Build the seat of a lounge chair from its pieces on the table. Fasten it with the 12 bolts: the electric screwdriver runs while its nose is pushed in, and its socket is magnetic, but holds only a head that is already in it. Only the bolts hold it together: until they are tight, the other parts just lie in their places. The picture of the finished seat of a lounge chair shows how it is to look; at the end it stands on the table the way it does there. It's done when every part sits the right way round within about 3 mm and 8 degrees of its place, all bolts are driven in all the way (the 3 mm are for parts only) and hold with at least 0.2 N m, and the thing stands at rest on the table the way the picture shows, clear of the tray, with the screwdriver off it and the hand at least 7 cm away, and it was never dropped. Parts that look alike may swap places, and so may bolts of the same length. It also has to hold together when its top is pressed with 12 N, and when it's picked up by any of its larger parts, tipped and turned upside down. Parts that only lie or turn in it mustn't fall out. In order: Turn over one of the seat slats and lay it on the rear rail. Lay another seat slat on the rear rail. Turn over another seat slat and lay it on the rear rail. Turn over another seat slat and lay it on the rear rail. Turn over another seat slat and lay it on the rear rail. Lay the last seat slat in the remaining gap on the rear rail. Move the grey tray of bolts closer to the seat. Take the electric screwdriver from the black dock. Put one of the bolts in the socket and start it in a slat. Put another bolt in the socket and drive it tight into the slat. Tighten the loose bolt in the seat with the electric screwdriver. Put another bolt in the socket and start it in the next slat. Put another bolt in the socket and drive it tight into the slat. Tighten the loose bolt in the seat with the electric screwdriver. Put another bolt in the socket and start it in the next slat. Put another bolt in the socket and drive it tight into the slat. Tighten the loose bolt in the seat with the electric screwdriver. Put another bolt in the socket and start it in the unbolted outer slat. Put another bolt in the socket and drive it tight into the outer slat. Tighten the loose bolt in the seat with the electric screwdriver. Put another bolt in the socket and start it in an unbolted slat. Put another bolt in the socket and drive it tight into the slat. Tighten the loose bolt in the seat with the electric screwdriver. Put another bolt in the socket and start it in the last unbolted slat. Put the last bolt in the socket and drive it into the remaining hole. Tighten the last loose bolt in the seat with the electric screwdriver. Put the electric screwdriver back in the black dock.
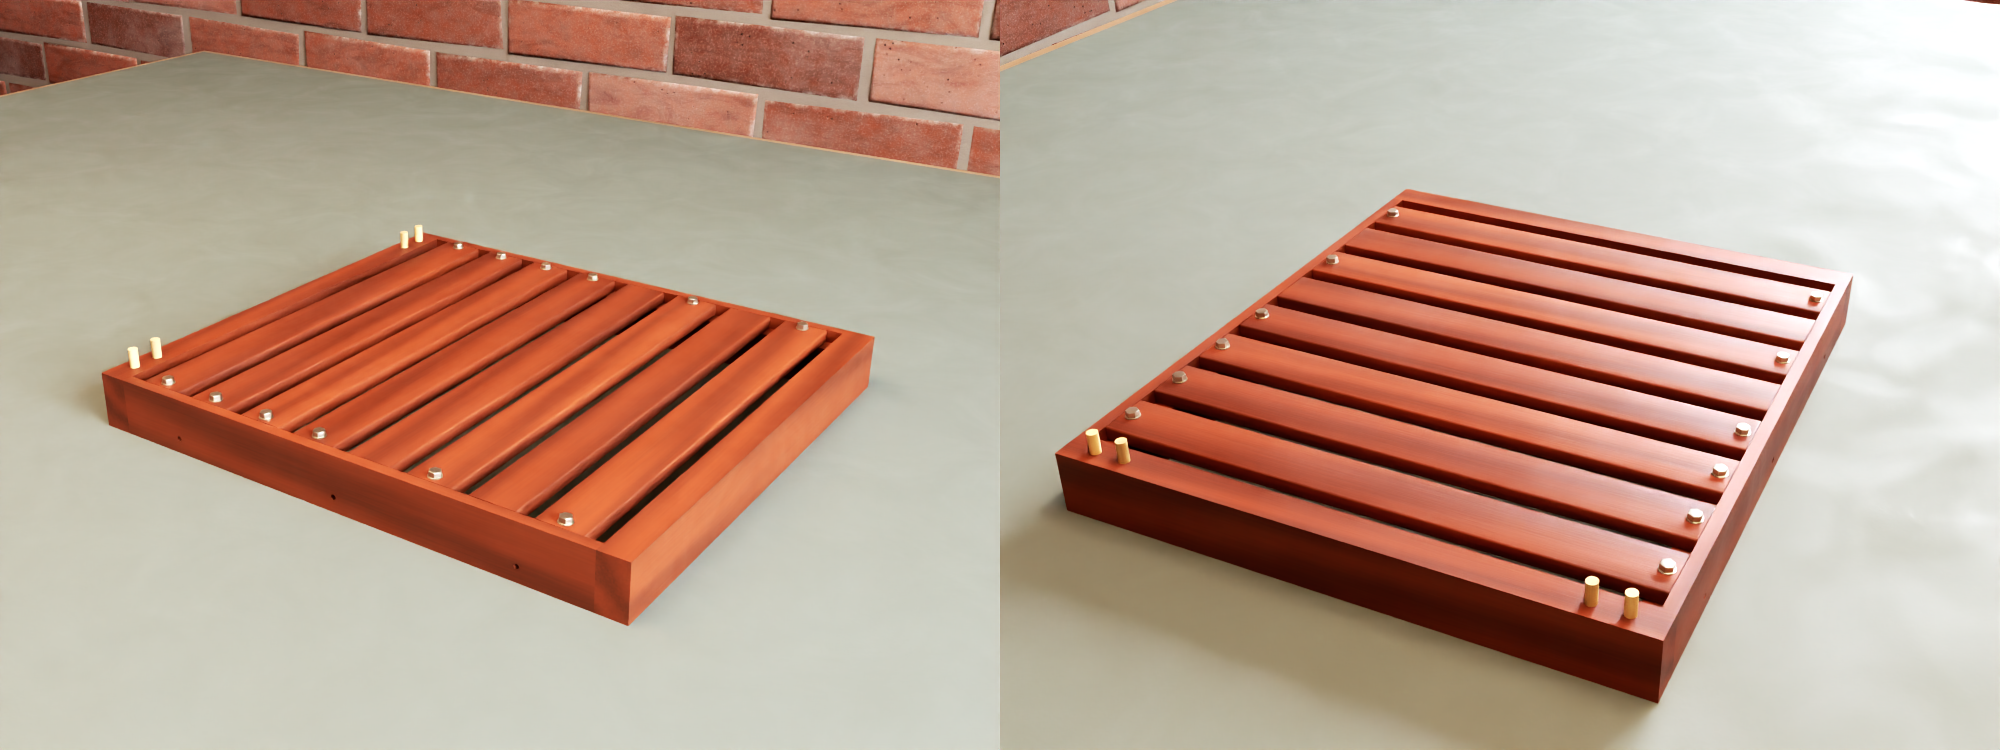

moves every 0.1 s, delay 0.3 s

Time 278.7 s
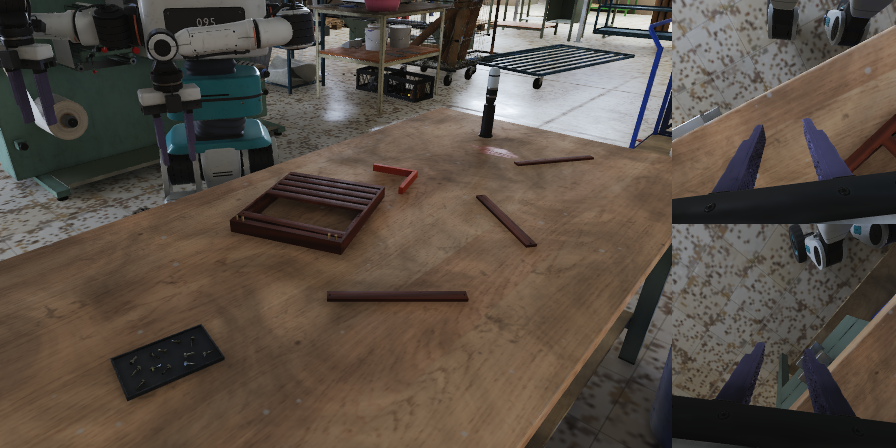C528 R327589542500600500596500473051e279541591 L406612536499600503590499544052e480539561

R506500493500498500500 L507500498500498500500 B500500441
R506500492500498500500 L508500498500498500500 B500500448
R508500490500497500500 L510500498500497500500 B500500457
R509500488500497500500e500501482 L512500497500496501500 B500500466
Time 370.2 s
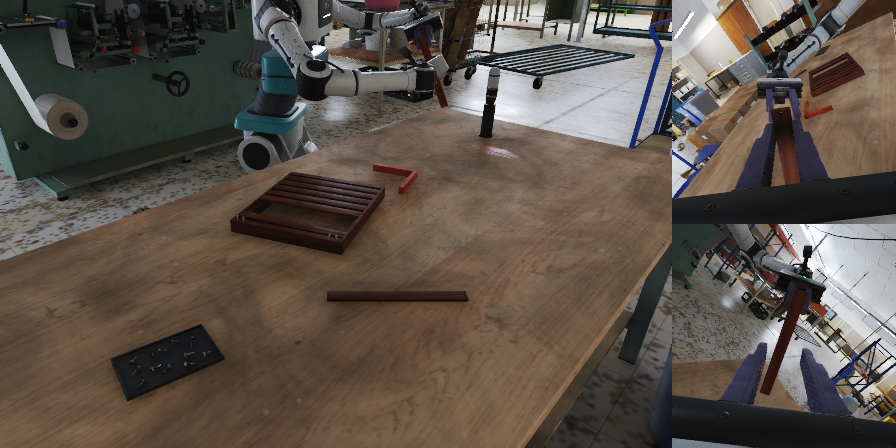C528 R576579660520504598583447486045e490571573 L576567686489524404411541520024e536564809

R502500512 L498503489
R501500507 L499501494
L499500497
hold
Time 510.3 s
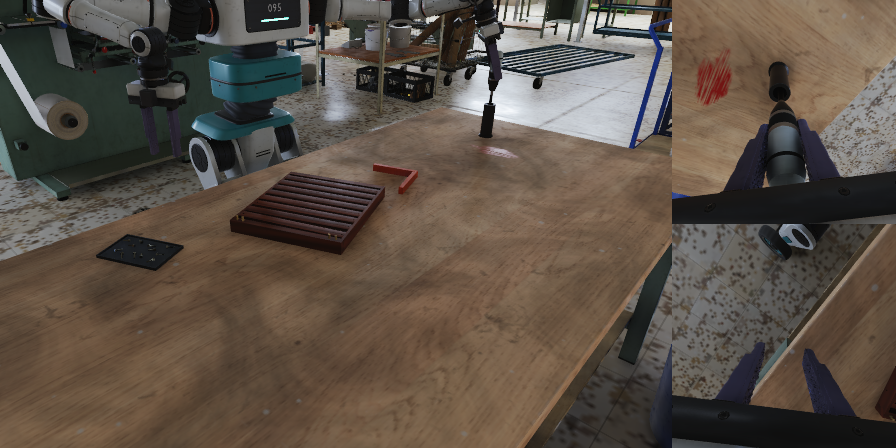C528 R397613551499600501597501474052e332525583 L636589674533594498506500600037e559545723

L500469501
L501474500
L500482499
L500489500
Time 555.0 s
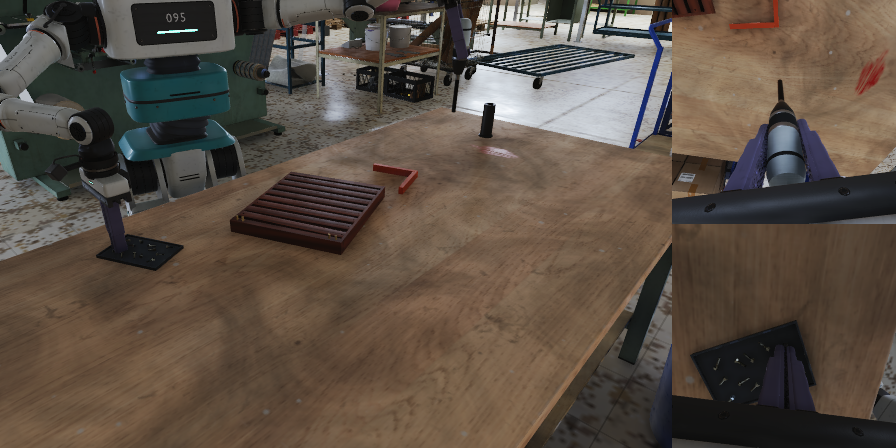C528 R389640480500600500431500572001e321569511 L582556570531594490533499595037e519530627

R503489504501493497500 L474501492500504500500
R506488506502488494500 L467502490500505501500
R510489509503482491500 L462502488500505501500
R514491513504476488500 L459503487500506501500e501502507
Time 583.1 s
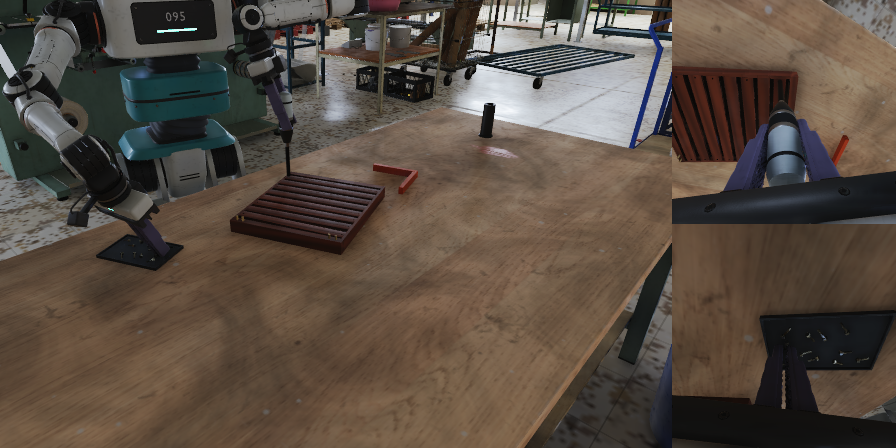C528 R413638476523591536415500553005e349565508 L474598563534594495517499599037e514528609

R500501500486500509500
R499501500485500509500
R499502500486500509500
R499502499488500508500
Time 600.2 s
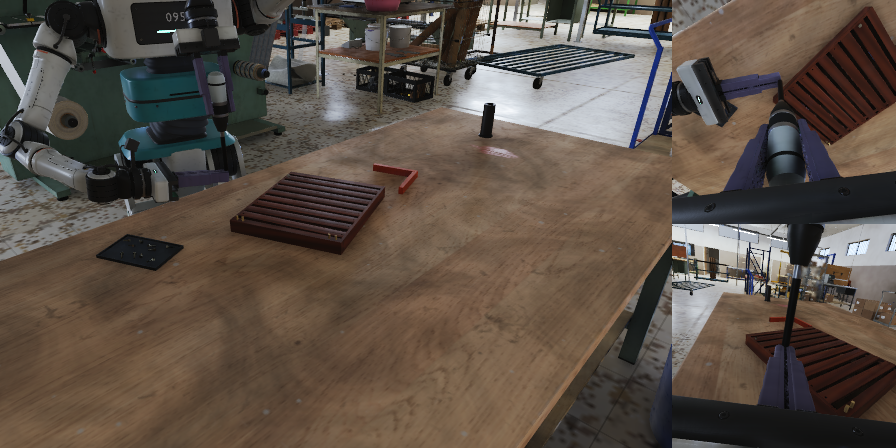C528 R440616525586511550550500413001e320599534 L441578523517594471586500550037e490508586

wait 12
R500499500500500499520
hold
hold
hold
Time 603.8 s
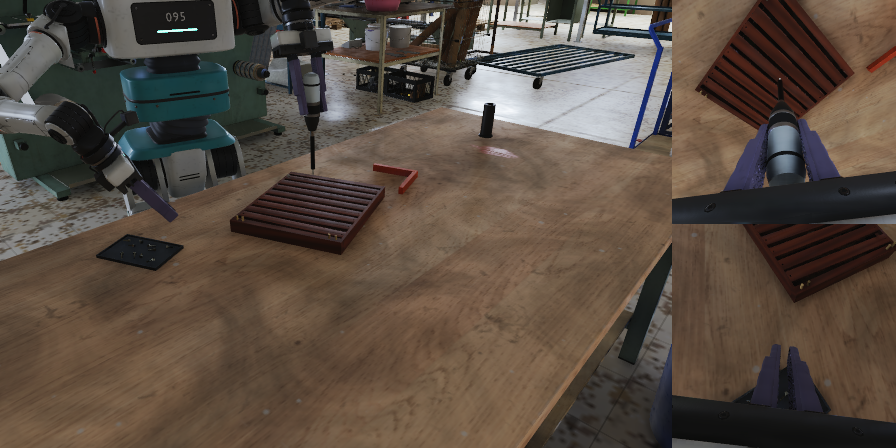C528 R416624486545585526551499414010e322572511 L494581531517594471587500550037e514518617

R483505472489499518500 L544506507
R486507476491499516500 L542506507
R488509480493500513500 L537506506
R491509485494500509500 L530509505
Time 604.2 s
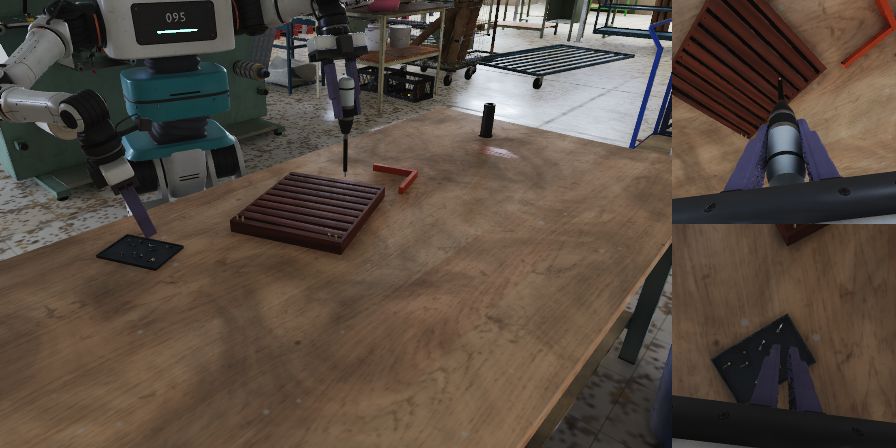C528 R408627473519598511552499415010e331565507 L513584534517594471587500550037e518522626

R494508491496500506500 L522510504
R497507496498500503500 L513511502
R499505498 L506509501
L502506500
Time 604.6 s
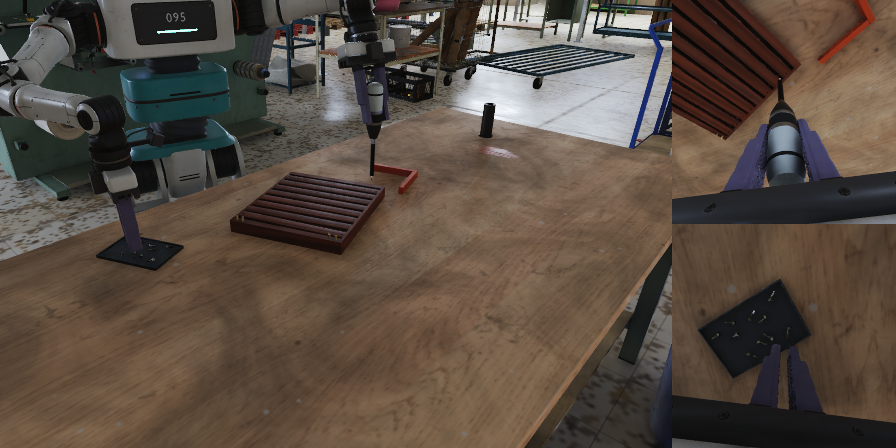C528 R403630465501600501553500415010e339562506 L528588537517594471587500550037e519526631

L500503500
R500500501
hold
hold
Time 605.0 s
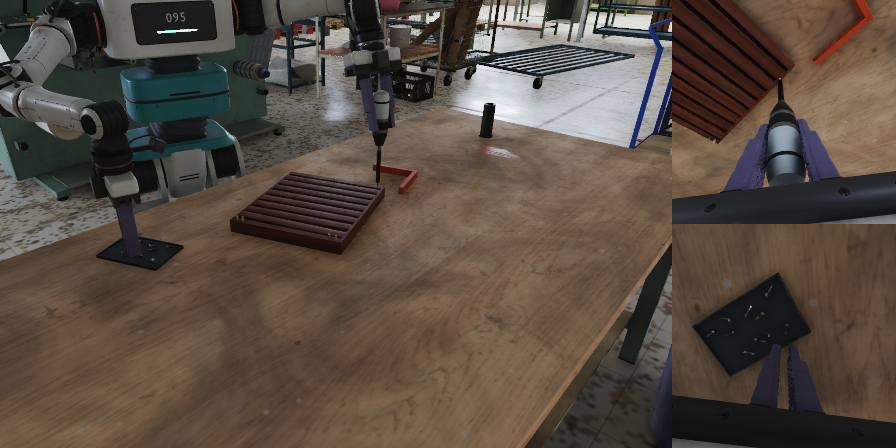C528 R403632464500600500553500415010e340562506 L531592537517594471587500550037e520528631

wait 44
L500499501
R501501501498500503500 L500500502
R502502501497500506500 L499502503
R504502502494501510500 L498504503
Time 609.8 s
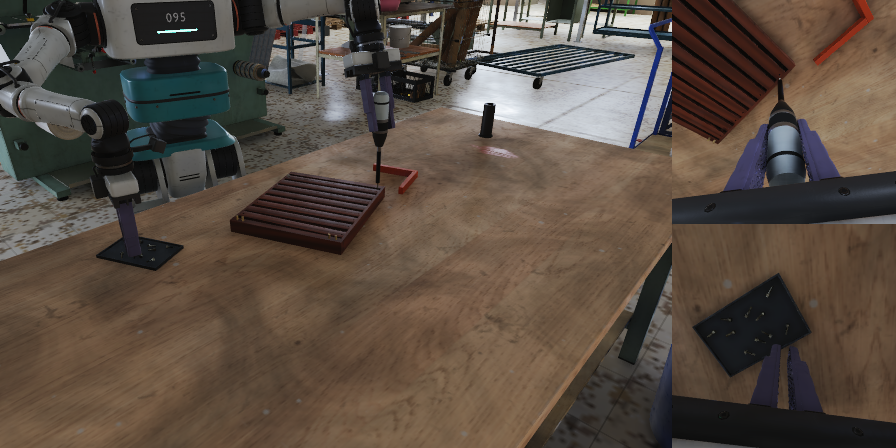C528 R403632464500600500553500415010e340562506 L531592537517594471586500550037e520528631

R504503502492502514500 L498504502e500498502
R504503503491502516500 L499504501
R504503503490501516500 L500504501
R504504503491501514500 L500504501
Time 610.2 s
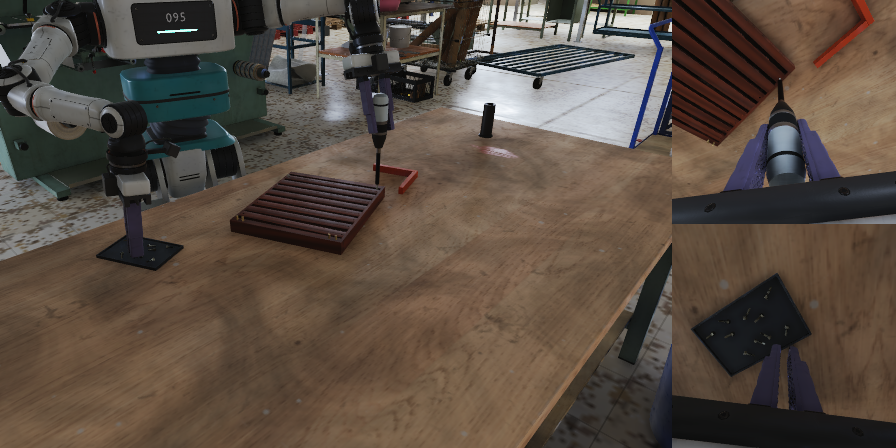C528 R404633465488599494552501414010e345562506 L530594538517594471586500550037e520529632

R504505502493501511500 L500503500
R503506501496500506500 L499503500
R501508501498500502500 L499502500
R500507500 L500501500
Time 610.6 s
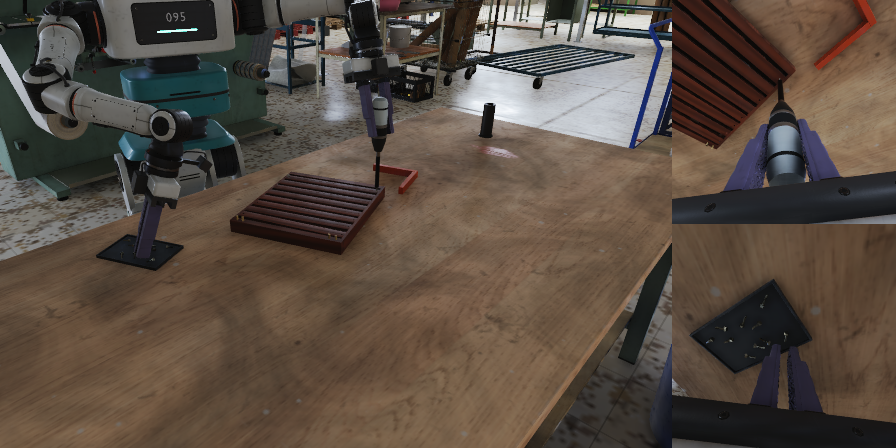C528 R406635466467592481550500413010e359562508 L531596538517594471586500550037e520529633

R500505500
R500503501
hold
hold
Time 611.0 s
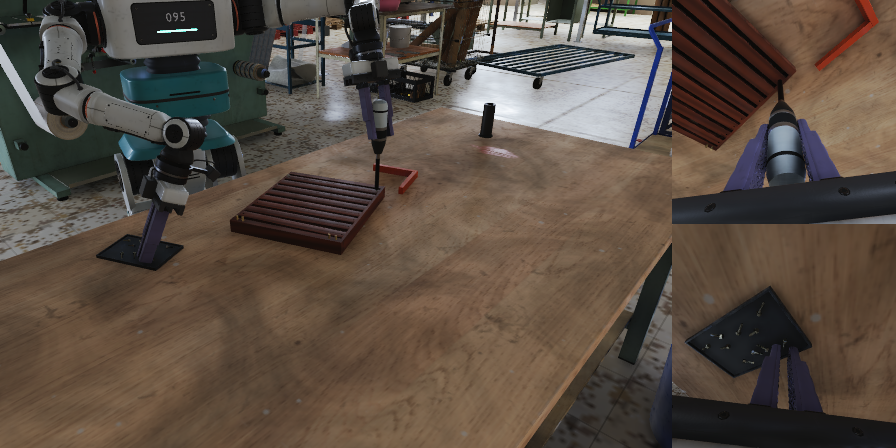C528 R406637466463591479549500413010e363563510 L530597538517594471586500550037e520529633

R500499500501500500489
hold
R500500500500500500500
hold
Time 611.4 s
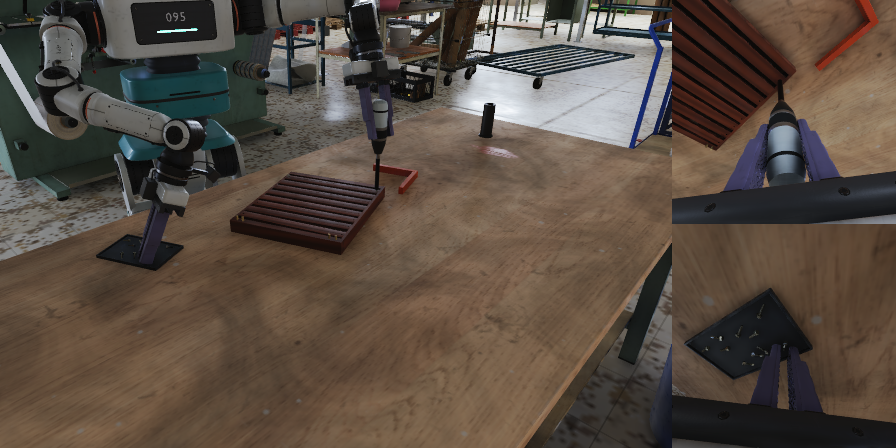C528 R406638467463591479550500413010e363563510 L531597538517594471586500550037e520529632

hold
hold
hold
hold
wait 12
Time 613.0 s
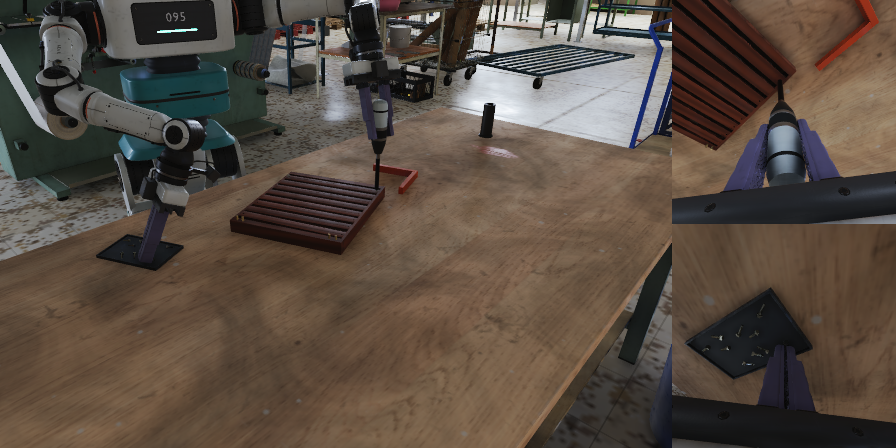C528 R406638467463591479550500413001e363563510 L531597538517594471586500550037e520529633

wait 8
R502500501 L500500500
R504499503 L500501500
R506498505 L500503500
R507498506 L500506500
R506500504 L500507500
R503501502500500500514
R500501500500500500506
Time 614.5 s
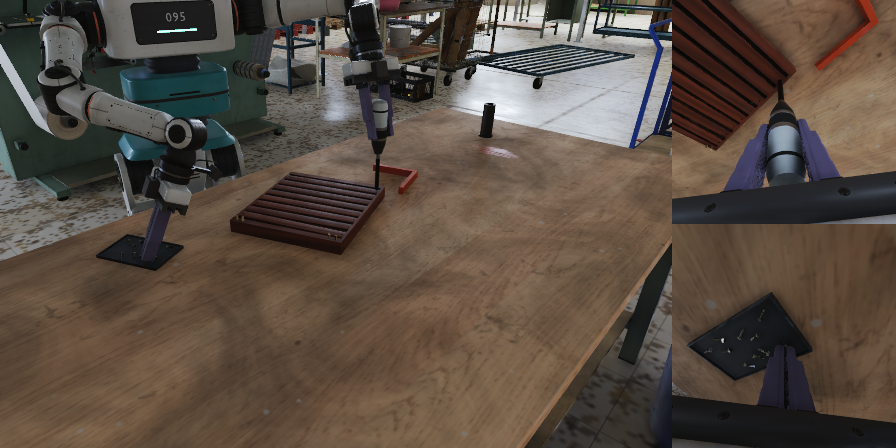C528 R408637468463591479549500413001e365563511 L530597538517594471586500550037e520529632

hold
R500501499
hold
R501501500501500498500
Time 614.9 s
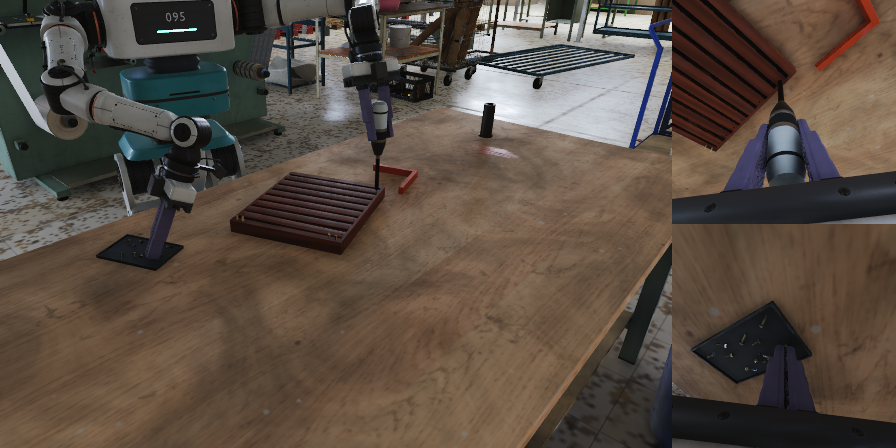C528 R409637469463591479550500413010e366563511 L530598538517594471586499550037e520530632

R500501500503500495500
R500501500505500491500
R501501501507500488500 L500504500
R501502501508500486500
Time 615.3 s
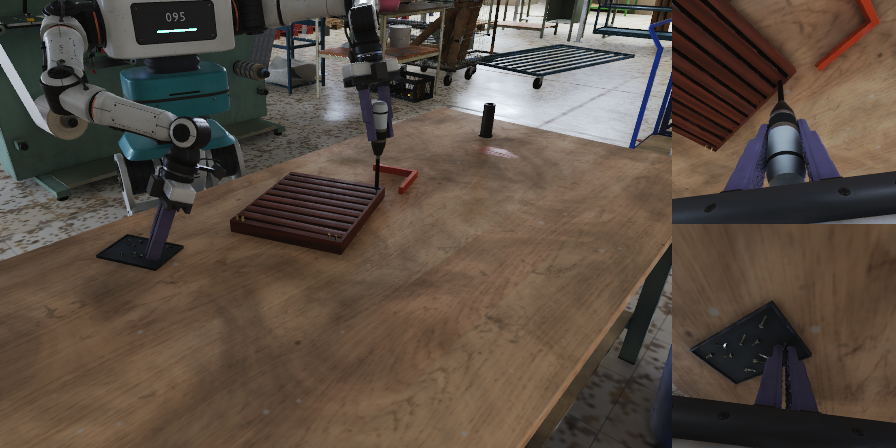C528 R409638469464591480550500413005e365563511 L530598538517594471586499550037e520530632

R501502500509500485500
R501502500509500485500
R501502500508500486500
R501501500505500491500 L500503500
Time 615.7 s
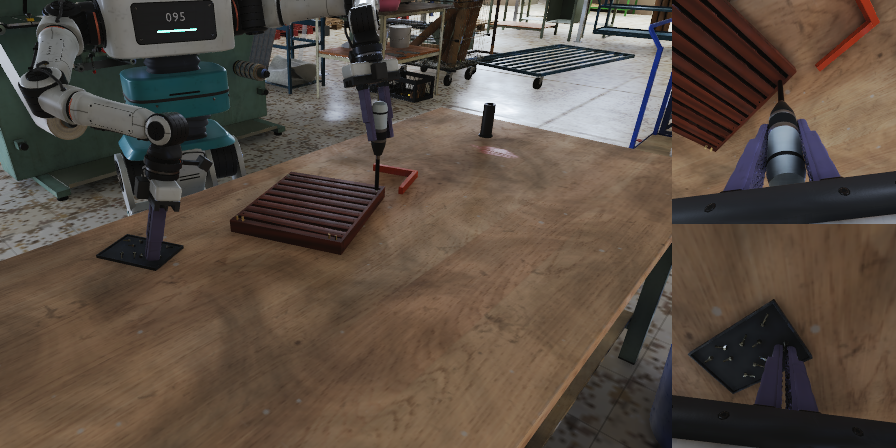C528 R409638469480597488550500413005e355564508 L530598538517594471586499550037e520530632

R501501501502500496500 L500502500
R503500501 L500500500
R503500501 L500499500
R503501501 L500499500
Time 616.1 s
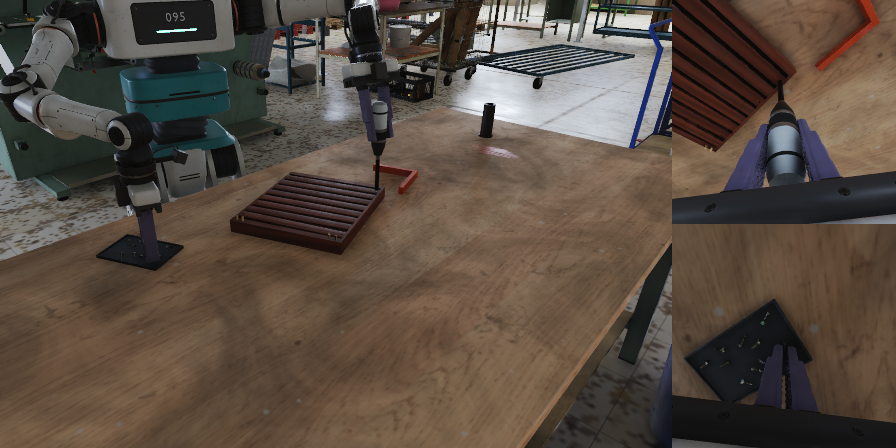C528 R409639469499600500550500413005e345565507 L530598538518594471586499550037e520530632

R502502501
R501501501
hold
R500500500500500500495
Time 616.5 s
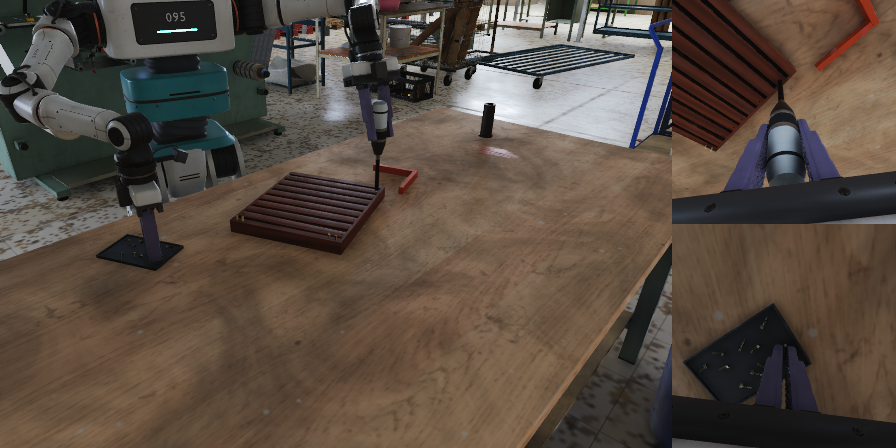C528 R411639470500600500550500413005e346566507 L530598538517594471586499550037e520530632

hold
hold
hold
hold
hold
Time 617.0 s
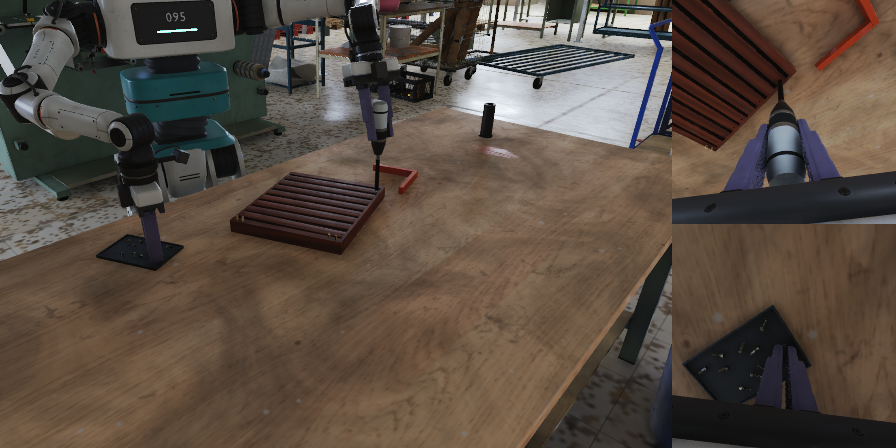C528 R411639470500600500550500413005e346566507 L530598538517594471586499550037e520530632

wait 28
R500498500 L500501500
R500495501 L500502500
R501491502501500499500e497501500 L500504500
R502489505502500497500 L500506500
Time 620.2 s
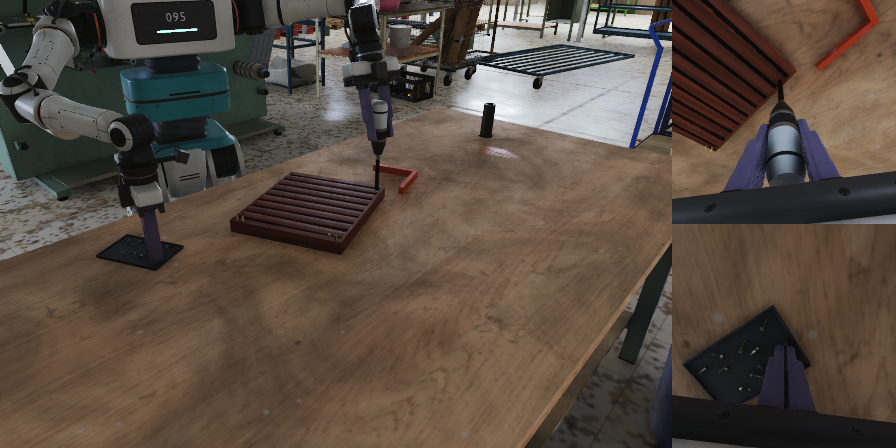C528 R411639470500600500550500413001e346566507 L530598538517594471586499550037e520530632

R504488510504500493500 L500506500
R507488515506500489500 L500505500
R510490520509500486500 L500505500
R513491524511500483500
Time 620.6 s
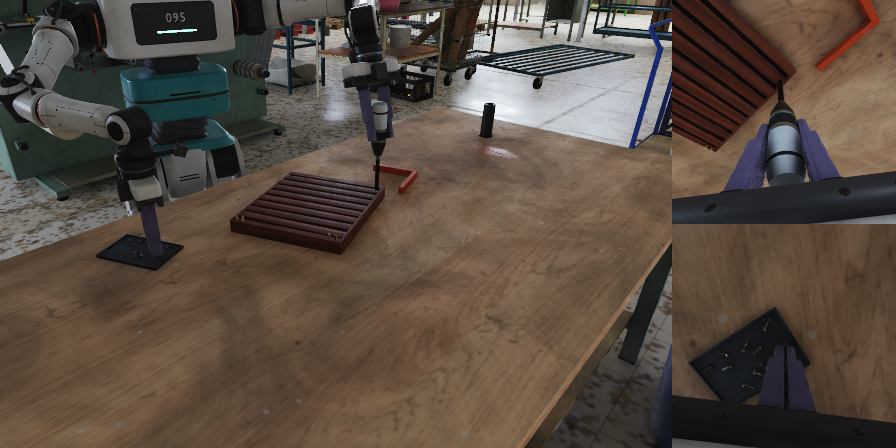C528 R411636471502600501550500413001e344566507 L530598538517594471586499550037e520530632

R514491527512500481500 L501505500
R515491528512500480500
R515492529512500479500 L500505500
R514491529511500479500
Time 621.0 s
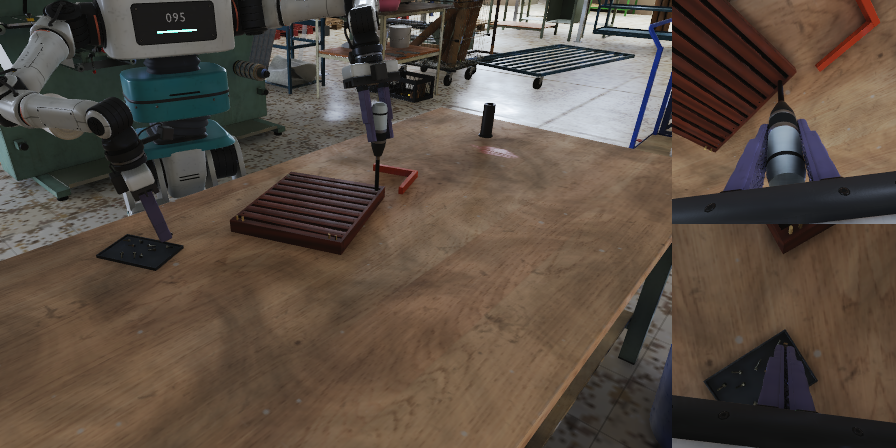C528 R415631480522597513550500413001e335568508 L530598538517594471586499550037e520530632

R513490528511500480500 L500505500
R513490528512500480500
R513490528512500480500
R513489528512500480500 L500505500
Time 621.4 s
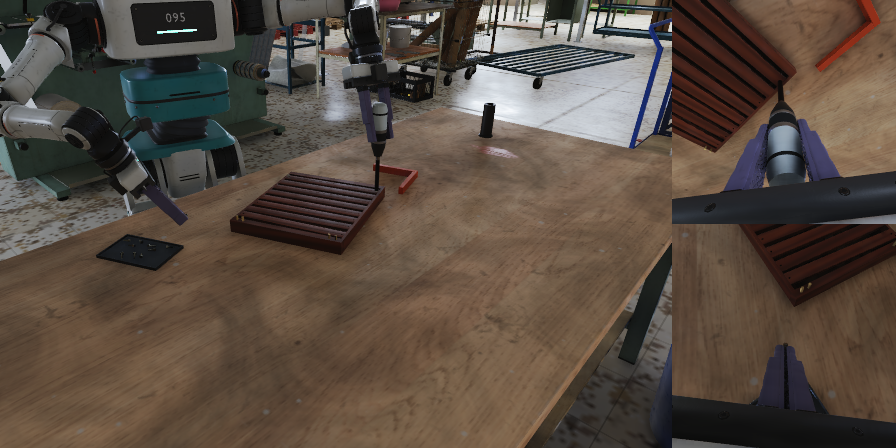C528 R421628491547584527550500413001e324575513 L530599538517594471586499550037e520530632

R512488528512499480500
R512489527511499479500 L500505500
R512489526511500480500
R511490525511500482500 L500506500
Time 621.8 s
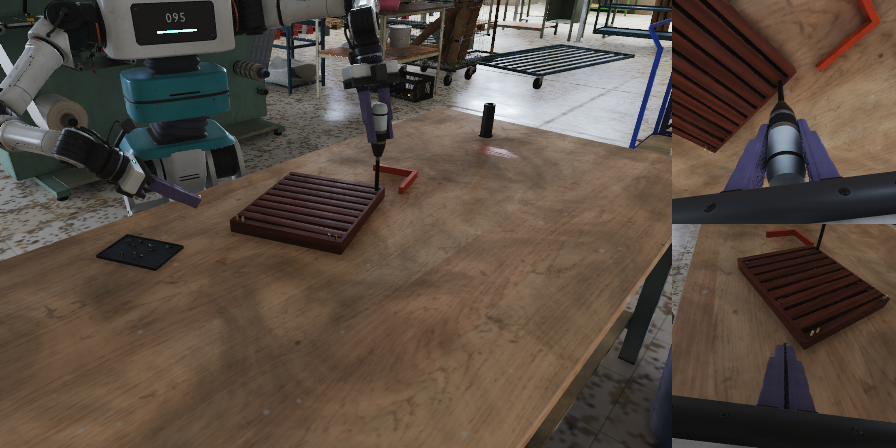C528 R426623503569561539549500413001e317583520 L530599538517594471586499550037e520530632

R512492523509500485500
R514494520507500488500
R515496516505500491500
R514499512503500495500
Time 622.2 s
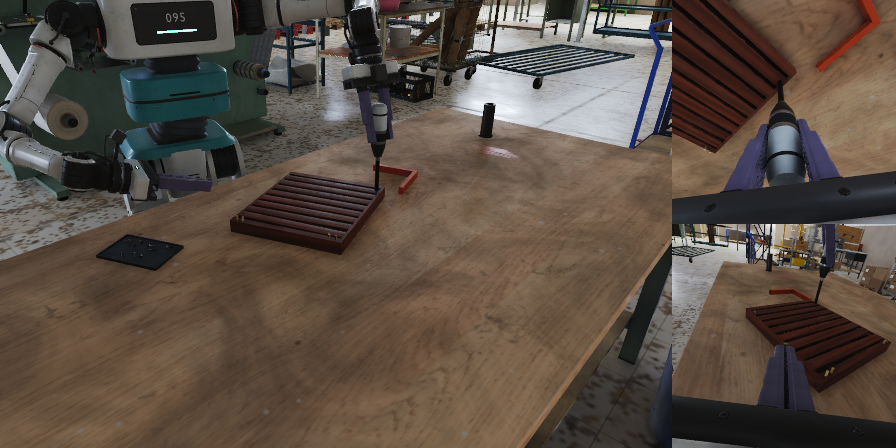C528 R432618517583527548550500413001e315593529 L530599538518594471586499550037e520530632

R511500508
R507501505500500500500
hold
hold
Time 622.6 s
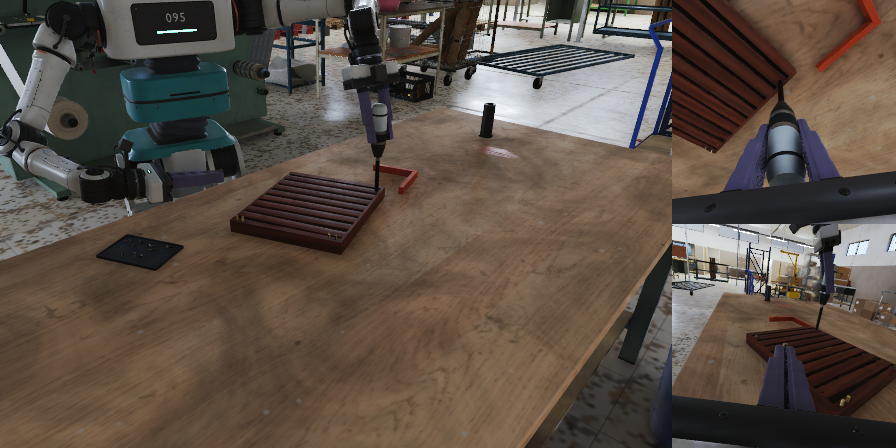C528 R438616524586511550550500413001e319600534 L530599538518594471586499550037e520530632

R501501500
hold
hold
hold
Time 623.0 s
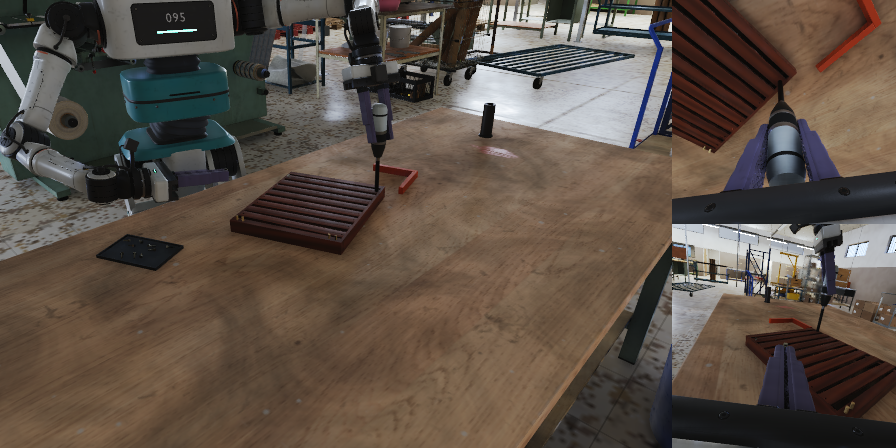C528 R439616525586510550550500413001e320600535 L530599538518594471586499550037e520530632

hold
hold
hold
hold
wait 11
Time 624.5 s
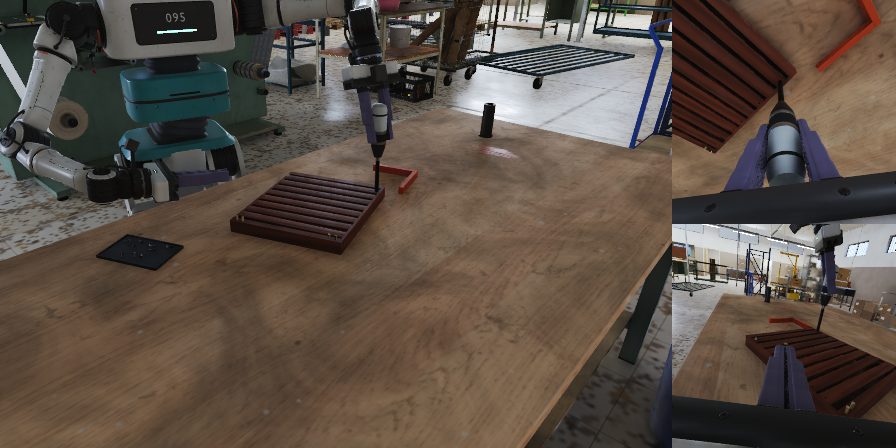C528 R440616525586511550550500413001e320600535 L530599538518594471586499550037e520530632

hold
hold
L500504500
L500503500
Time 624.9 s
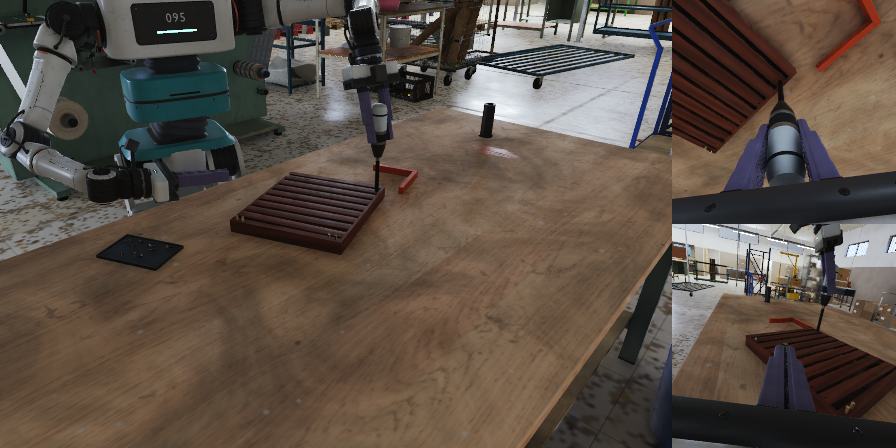C528 R440616525586511550550500413001e320600535 L530599538518594471586499550037e520530632

L499501501499500499500
L497500502498500498500
L494499503497500495500
L490499504496500492500
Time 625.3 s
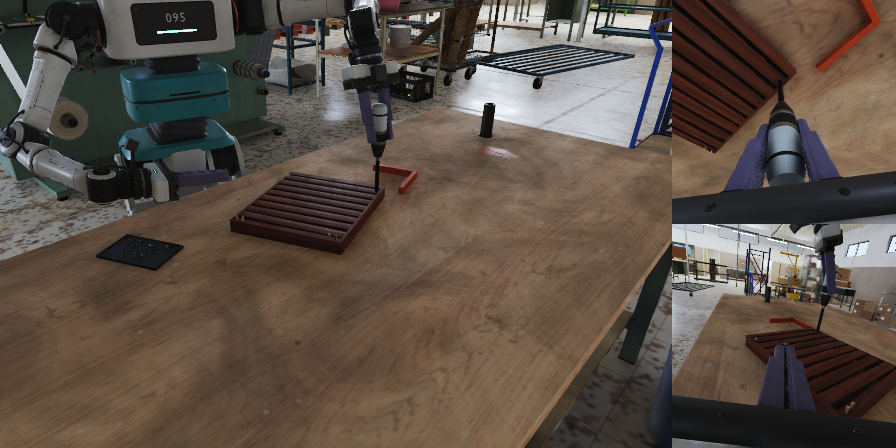C528 R440616525586511550550500413001e320600535 L530599538518594471586499550037e520530632

L486501506495500488500
L483502507494500486500
L483503508494501485500
L484503507494501486500e500500498
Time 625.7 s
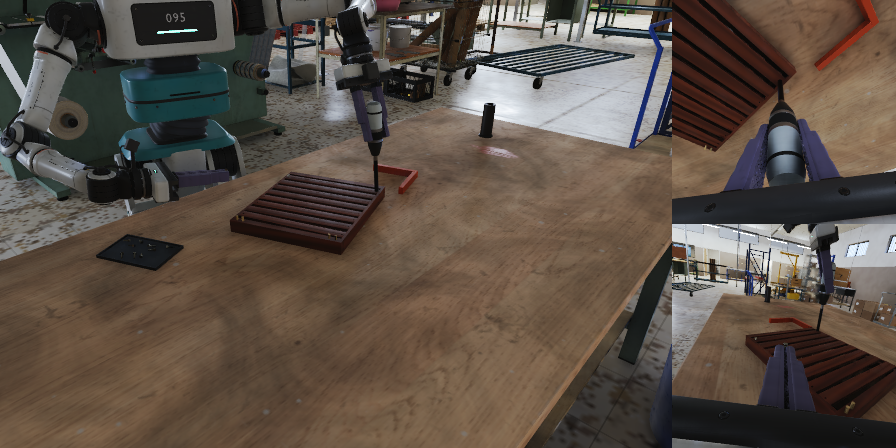C528 R440616525586511550550500413001e320600535 L528598539525591468586494551037e520530635

L486502506496500489500
L489498504497500492500
L490493504498499496500
L491486504499498499500
